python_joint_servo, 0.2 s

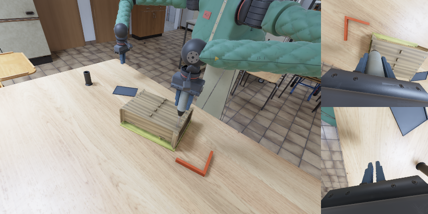R joints 79 64 -101 123 -106 75 -57, 606 -312 123, 0 0 -100, 88 47 0, 9. L joints 91 69 -101 121 84 -81 -99, 642 370 231, 2 0 -100, 48 -88 1, 37. Torso joints 736. Base. Camera 1028 725 621, -48 -61 -63, -83 55 9
right.servo_j([1.387, 1.121, -1.761, 2.140, -1.846, 1.314, -0.999])
right.gripper.move(0.009)
left.servo_j([1.586, 1.206, -1.757, 2.108, 1.464, -1.413, -1.734])
left.gripper.move(0.037)
torso.move(0.736)
base.move(0.000, 0.000, 0.000)

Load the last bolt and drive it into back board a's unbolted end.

right.gripper.move(0.010)
left.servo_j([1.583, 1.205, -1.759, 2.105, 1.468, -1.410, -1.738])
left.gripper.move(0.027)
